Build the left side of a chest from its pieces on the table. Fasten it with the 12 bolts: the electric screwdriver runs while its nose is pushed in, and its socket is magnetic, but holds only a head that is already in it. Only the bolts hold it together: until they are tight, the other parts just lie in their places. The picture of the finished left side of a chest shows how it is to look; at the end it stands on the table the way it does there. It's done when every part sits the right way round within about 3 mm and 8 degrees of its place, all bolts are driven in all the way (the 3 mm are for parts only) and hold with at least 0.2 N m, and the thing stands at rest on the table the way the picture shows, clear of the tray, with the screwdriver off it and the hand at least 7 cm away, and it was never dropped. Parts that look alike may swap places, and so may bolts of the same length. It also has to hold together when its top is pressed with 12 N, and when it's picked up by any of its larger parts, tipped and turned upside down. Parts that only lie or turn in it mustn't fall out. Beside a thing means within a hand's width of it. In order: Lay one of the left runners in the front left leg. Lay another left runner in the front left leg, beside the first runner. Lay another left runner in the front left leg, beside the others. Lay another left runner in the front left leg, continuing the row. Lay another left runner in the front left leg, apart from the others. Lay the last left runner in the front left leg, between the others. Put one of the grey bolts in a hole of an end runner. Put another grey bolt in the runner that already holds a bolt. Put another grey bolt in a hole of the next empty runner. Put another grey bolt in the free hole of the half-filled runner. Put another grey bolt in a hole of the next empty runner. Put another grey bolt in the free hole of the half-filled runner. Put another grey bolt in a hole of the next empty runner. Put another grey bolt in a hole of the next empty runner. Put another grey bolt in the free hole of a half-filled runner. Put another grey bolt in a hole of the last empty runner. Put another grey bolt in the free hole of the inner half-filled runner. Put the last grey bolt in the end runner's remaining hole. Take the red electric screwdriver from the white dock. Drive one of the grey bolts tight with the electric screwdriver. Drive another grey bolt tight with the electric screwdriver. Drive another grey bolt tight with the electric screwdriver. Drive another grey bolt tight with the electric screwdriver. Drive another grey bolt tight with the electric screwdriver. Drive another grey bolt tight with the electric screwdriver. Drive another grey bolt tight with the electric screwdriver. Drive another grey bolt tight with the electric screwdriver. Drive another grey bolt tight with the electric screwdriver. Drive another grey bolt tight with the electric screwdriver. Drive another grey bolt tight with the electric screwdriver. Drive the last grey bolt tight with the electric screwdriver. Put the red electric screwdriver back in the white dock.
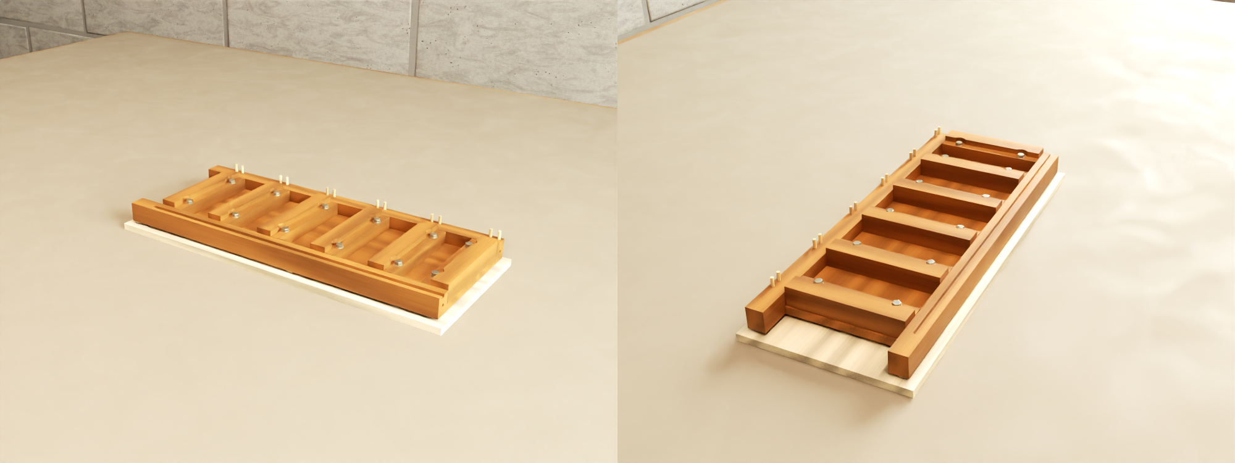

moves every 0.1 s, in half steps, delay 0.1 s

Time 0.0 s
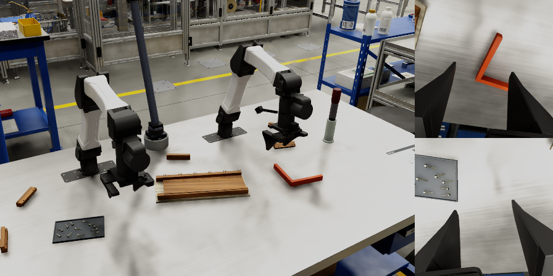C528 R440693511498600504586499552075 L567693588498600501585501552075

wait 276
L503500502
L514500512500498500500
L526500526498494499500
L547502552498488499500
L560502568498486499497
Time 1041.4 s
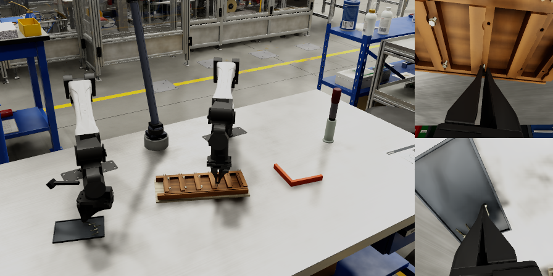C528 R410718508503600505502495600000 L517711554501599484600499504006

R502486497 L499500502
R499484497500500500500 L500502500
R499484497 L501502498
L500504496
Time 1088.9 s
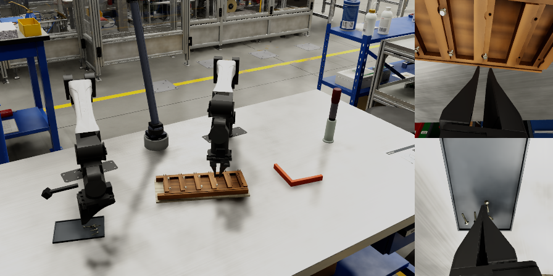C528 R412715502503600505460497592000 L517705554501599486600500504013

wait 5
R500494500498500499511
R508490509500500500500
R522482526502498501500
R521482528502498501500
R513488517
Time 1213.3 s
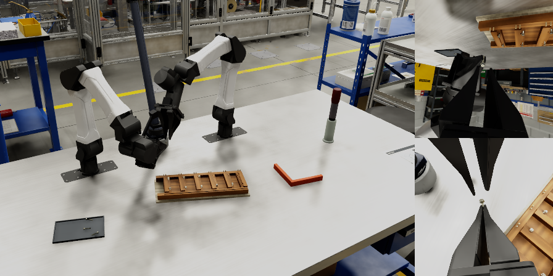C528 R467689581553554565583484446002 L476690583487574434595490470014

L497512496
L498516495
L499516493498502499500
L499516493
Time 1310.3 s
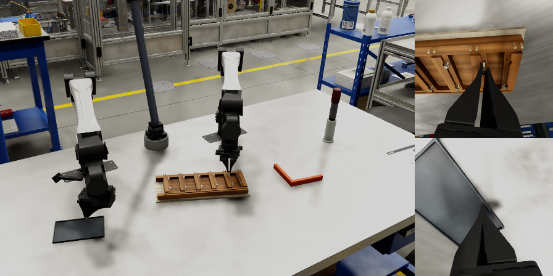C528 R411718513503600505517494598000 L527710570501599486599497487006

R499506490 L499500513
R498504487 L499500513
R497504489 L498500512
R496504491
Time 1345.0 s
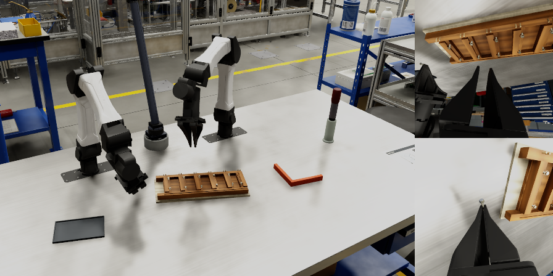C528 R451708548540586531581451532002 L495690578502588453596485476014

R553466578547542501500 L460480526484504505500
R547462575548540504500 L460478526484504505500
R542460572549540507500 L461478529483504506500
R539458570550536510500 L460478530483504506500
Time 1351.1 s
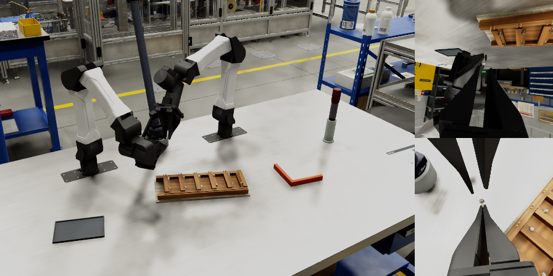C528 R467690580552554566583485447002 L475690583487574434595490470014

L498520492
L499520490
L499516493500500500495
L501510494
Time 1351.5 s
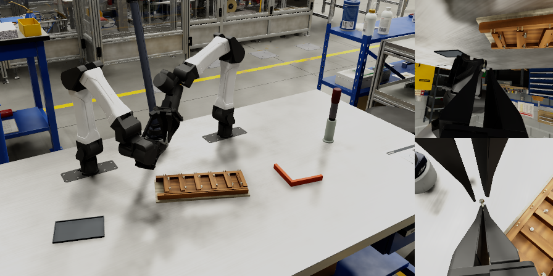C528 R467690580552554566583485447002 L475693581487574434595490471013

hold
L501506498
L501506498500500500497
hold
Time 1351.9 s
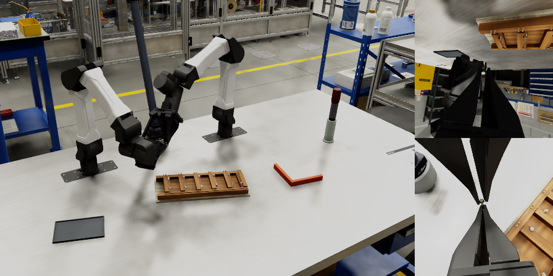C528 R467690580552554566583485447002 L474693581487573433595491471006

L501506498501500498500
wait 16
R502500501 L501502498500500500500
R500500500500500500506 L500500500
hold
R502500501500500500505 L501500498
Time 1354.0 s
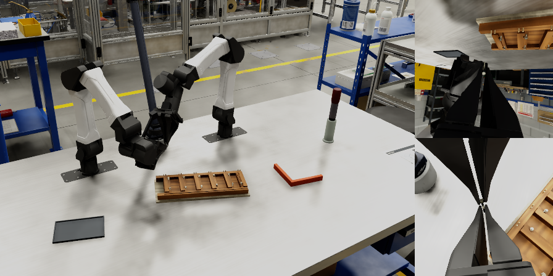C528 R467690580552554566583485446005 L474693581486573433595491470006

R500500500
R497496496
R495492493 L505500496
R491488483498500499500 L508502493504498497500
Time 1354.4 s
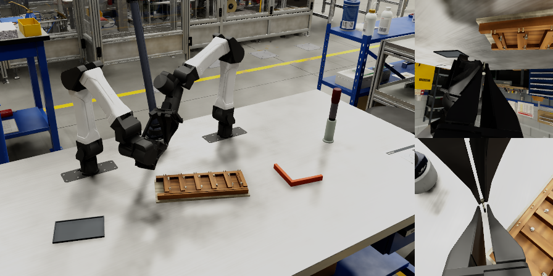C528 R466689580552554566583485446010 L475693581487573433595491471006

R483488472490498497500 L527508485508498493500
R474494465481494494504 L549514475514496492500
R467504456465488489500 L573518468520492488500
R461516451451482486497 L590518463526490487500
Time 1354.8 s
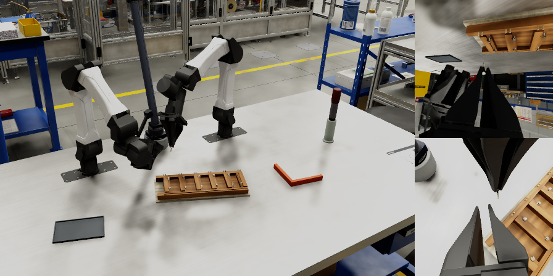C528 R462688573553560560584474452014 L483696576493580440595487473006

R456522443442476485500 L598520468529490489500
R452524439438472488500 L602520475531492494500
R446522433437470494500 L604518483531492497500
R439522429439468498500 L607516485530490501500
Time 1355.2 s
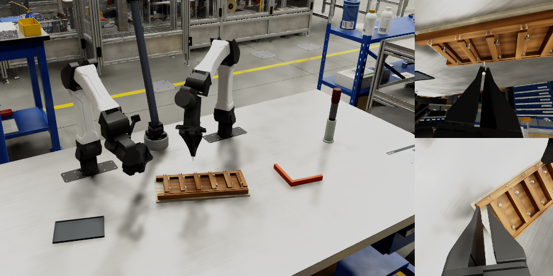C528 R453693561549577540587453483011 L504699571502590457596487477006

R432518429442466502500 L607514494530490503500
R425516430443464507500 L606514500530490508500
R420510430447464512500 L600514506528490511500
R417506431452464516500 L591516510524490511500
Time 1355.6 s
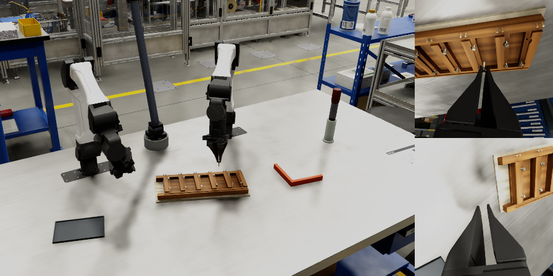C528 R439697547539590519588458522011 L524702570502597476598494483006

R414502433455464518500 L570522510517492510500
R412496437459466520500 L549528507511494509500
R415488443466468524500 L526528503
R422482451472470525500 L509524500503500502500
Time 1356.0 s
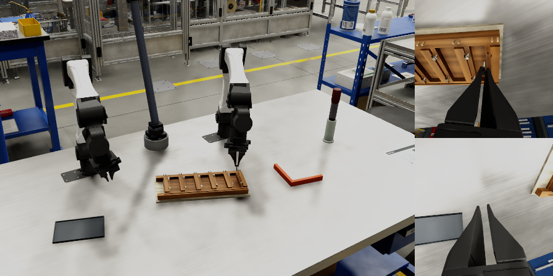C528 R422697534523597499583480551011 L535706572498599485599500488006

R438484463479476520500 L502516501
R456486475486484513500
R476490489493492508500
R490494494
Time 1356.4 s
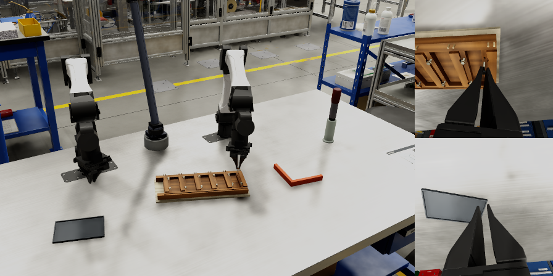C528 R413695529514599491578495563011 L535708572498599486599500488006

R497496498
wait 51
L499504497
L498506495500502500500
L498508492
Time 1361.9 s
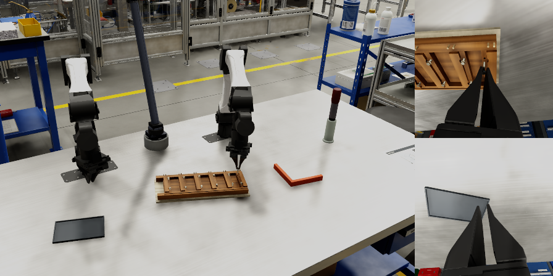C528 R413695529514599491578495563011 L535708572498599486599500488006

L500510491
L500512496500502500500
L499514497501502498500
L499512502
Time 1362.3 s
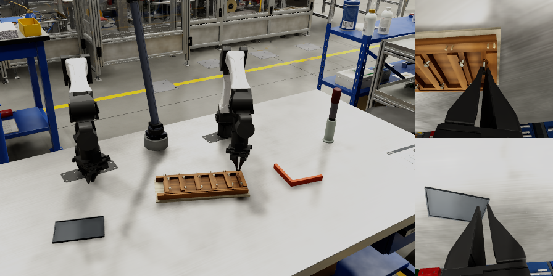C528 R413695529514599491578495563011 L535710571498599486599500487006

L498510503
L498504503
L499502506500502500500
L498502508
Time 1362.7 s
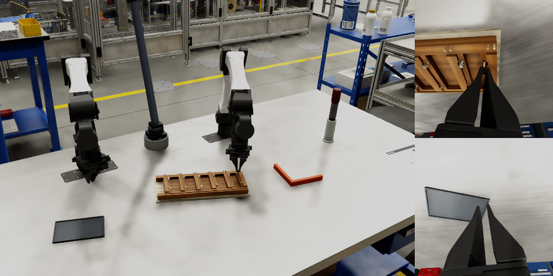C528 R413695529514599491578495563011 L535710571498599486599500487006

L497502510500500500500
L499502511
L495502513
L496500511
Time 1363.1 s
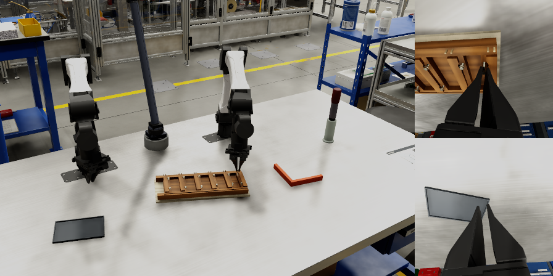C528 R413695529514599491578495563011 L535710572498599485599500487006

L497500514
hold
L496500511504500500500
L495502509506500501500
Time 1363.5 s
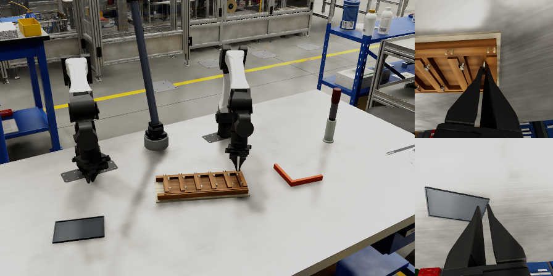C528 R413695529514599491578495563011 L535710573499599484599499487006

L497502505506500501500
L498504499
L496504495
L497504494
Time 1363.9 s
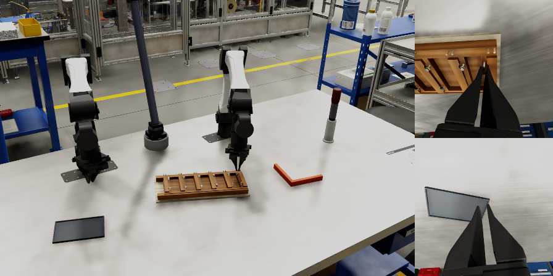C528 R413695529514599491578495563011 L535710572498599486599500487006

L498506495
L501504494
L498504495
L498502492
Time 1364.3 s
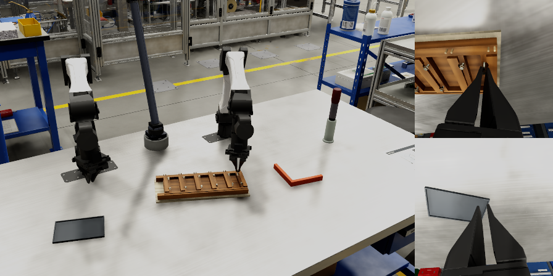C528 R413695529514599491578495563011 L535711572498599487599500487006

L502502492
L499500490
hold
L501500494
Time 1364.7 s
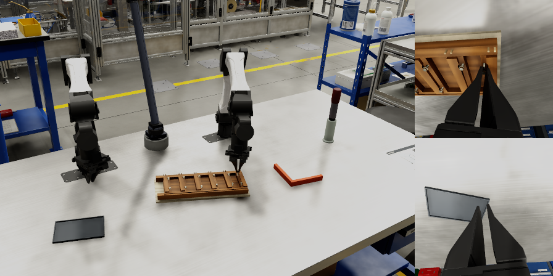C528 R413695529514599491578495563011 L535711572498599488599500487006

L502500497496500500500
L500502500
L499502502
L499498502
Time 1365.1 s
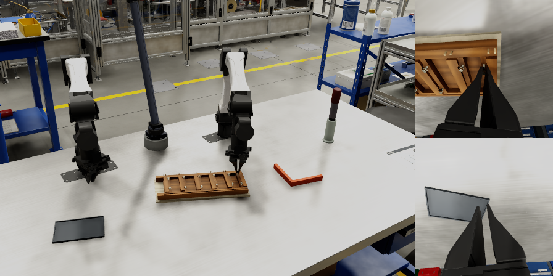C528 R413695529514599491578495563011 L535711572498599487599500487006

L499498502
L499498502
hold
hold
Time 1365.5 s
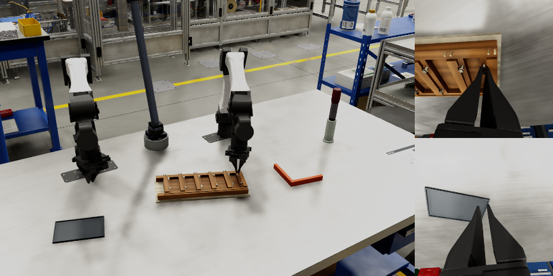C528 R413695529514599491578495563011 L535712572498599486599500487006

hold
hold
hold
hold
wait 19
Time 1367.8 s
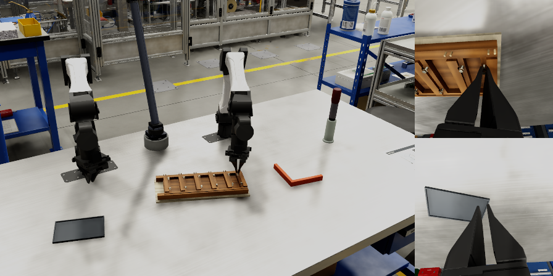C528 R413695528514599491578495563011 L535712572498599487599500487006

hold
hold
hold
hold
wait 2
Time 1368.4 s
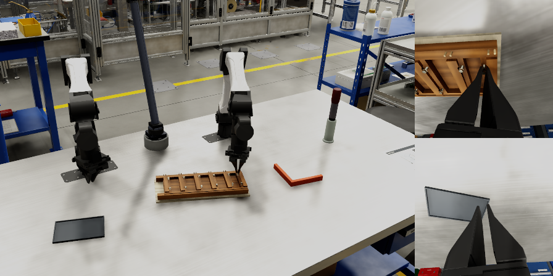C528 R413695528514599491578495563011 L535712572498599487599500487006

hold
hold
hold
hold
hold
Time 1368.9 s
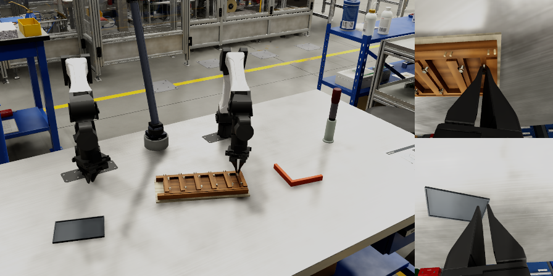C528 R413695528514599491578495563011 L535712572498599487599500487006

hold
hold
hold
hold
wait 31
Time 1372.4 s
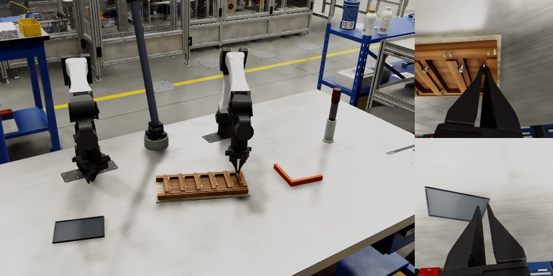C528 R413695528514599491578495563011 L535712572498599486599500487006

hold
hold
hold
hold
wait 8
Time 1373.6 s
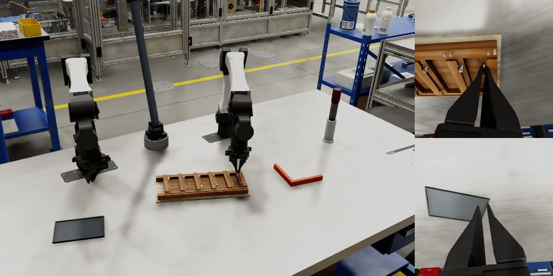C528 R413695528514599491578495563011 L535712572498599486599500487006

hold
hold
hold
hold
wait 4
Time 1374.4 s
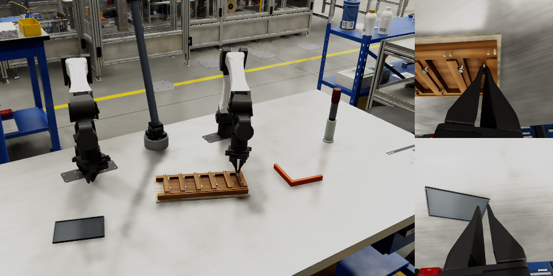C528 R413695528514599491578495563011 L535712572498599486599500487006

hold
hold
hold
hold
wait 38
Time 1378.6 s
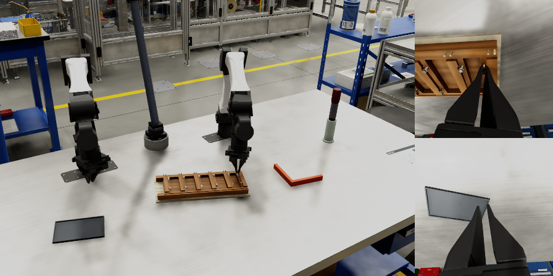C528 R413695528514599491578495563011 L535712572498599486599500487006

hold
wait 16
L500502500
L500504500500500500507
L500504500
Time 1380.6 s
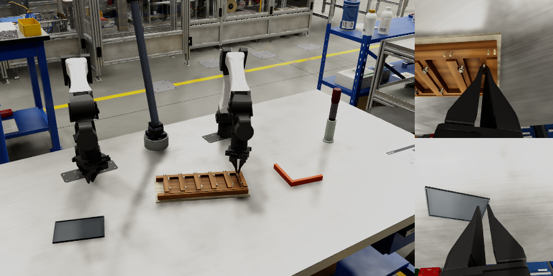C528 R413695528514599491578495563011 L535712572498599486599500487006

L502506501501498503514
L500506500501500503503
L500502500500500500495
L501492498500500500497
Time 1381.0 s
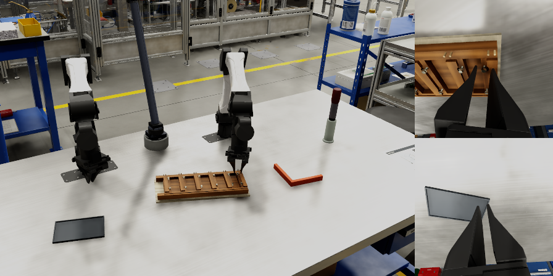C528 R413695528514599491578495563011 L535712572498599486599501487013

L503480499
L498464503497498501503
L497454517497498501514
L496448544499496502500
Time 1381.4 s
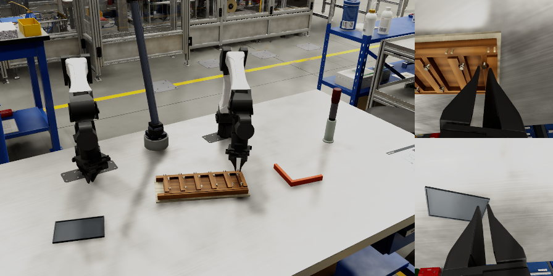C528 R413695528514599491578495563011 L535709572498599487599501488016

L493454570501494503517
L491466594501492503500
L487478608503490504516
L487486612503488506500
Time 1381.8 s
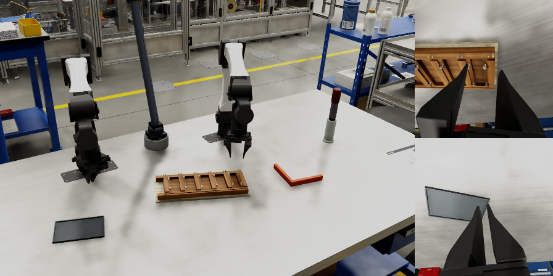C528 R413695528514599491578495563011 L534701587497599486600502492055

L490492603502484508508
L497500588505474512500
L502504565506462517500
L509504542505448524500
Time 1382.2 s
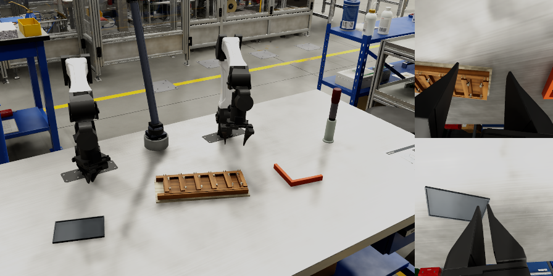C528 R413695528514599491578495563011 L533700605493599486600508506067

L514504524506438526500
L518502513507432529500
L520500509507432532500
L519498506506432533500
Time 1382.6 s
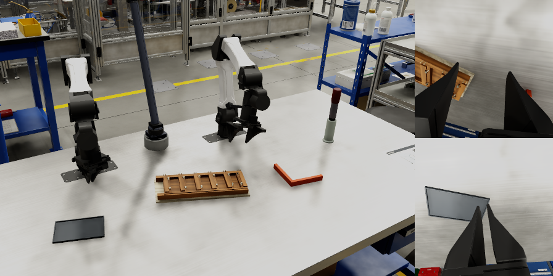C528 R413695528514599491578495563011 L535700608484597484588522542067

L523496504505432532500
L527492501503432531500
L531490499502434533500
L535486499501434535500
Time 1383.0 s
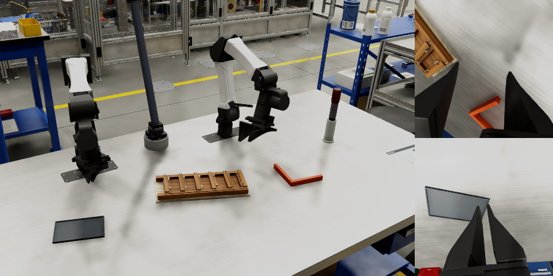C528 R413695528514599491578495563011 L541699608472592474547537580067

L539484499501434535500
L544480499499432534500
L550478501496432535500
L553476504496434535500
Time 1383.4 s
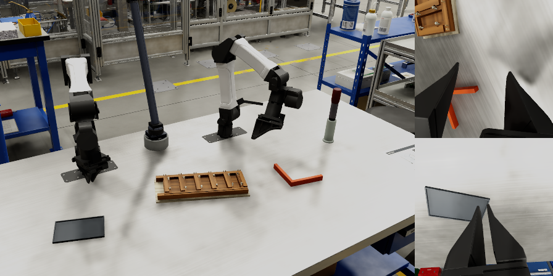C528 R413695528514599491578495563011 L549696607467585459496543590067

L557474509494436536500
L562472512492436535500
L569470516490436534500
L572468520490436534500
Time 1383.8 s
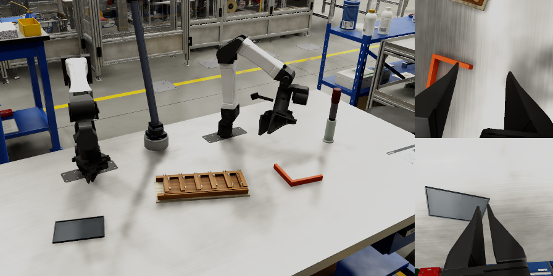C528 R413695528514599491578495563011 L560692609470575441447539575067

L575464526488438534500
L580462534484438532500
L578466544483438534500
L575470554481438538500
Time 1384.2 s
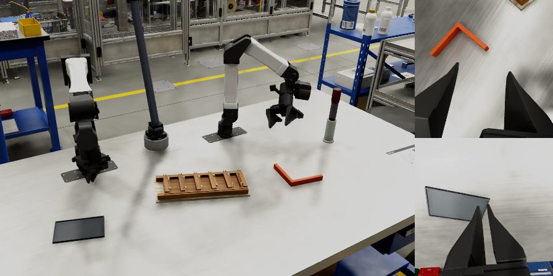C528 R413695528514599491578495563011 L575686615484563424413527540067

L574470560479438537500
L574466569475438536500
L573464573474444534500
L577466575478452527500
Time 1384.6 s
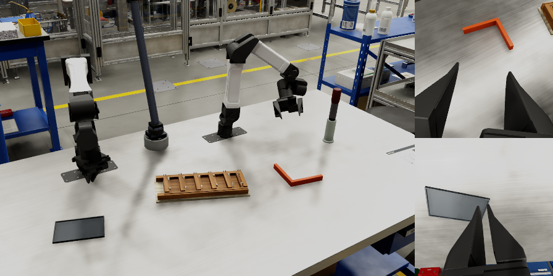C528 R413695528514599491578495563011 L589680627506549413400506496067

L579476572481464521500
L585484564487476515500
L593494555490486510500
L595502551493492508500
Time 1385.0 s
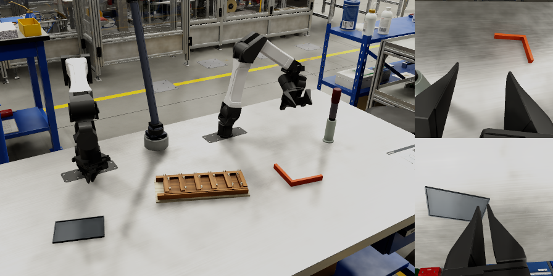C528 R413695528514599491578495563011 L607676641522541412404493473067

L594508549493494508500
L592516549494492506500
L581522543
L561520534497494505500
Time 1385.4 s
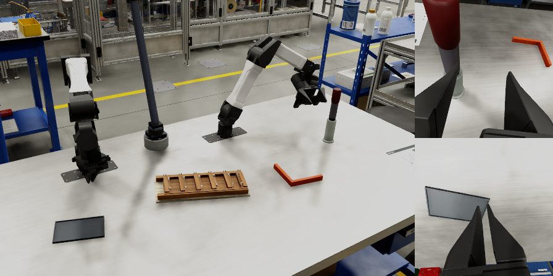C528 R413695528514599491578495563011 L624678651524539411405490470067

L538514522
L519506511
L509502505496498503500
hold
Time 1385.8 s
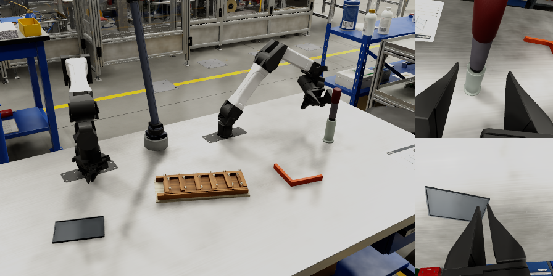C528 R413695528514599491578495563011 L631681654525539412406489468067

L503502502
hold
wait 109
L503502499499498502500
L504500493500496500500
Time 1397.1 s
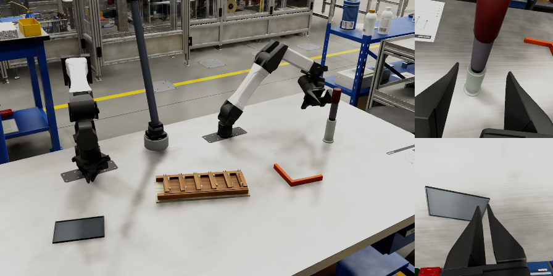C528 R413695528514599491578495563011 L631681654525539411406488468067

L505498487501494498500
L510496478502494497500
L514496471502494497500
L514500471
